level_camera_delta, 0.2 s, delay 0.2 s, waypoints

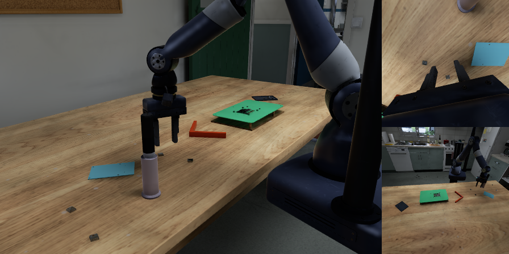R -74 333 858, 0 100 0, -89 0 -45, 44. Base. Camera 417, 0 33 95, 100 1 0

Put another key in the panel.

R559534535500554500500 B500500500
